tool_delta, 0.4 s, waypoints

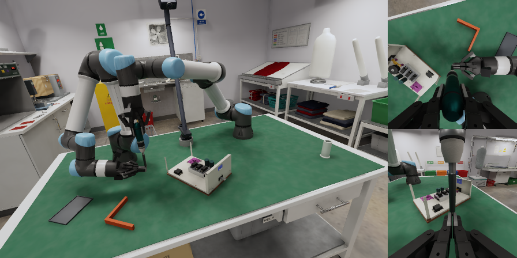R -289 484 731, 97 19 12, 12 0 -99, 2. L -265 286 734, 0 100 -3, -100 -1 -7, 30. Camera 1360, -3 38 92, 100 8 0

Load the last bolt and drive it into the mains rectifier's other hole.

R500500500500500500498 L500500499499500526490
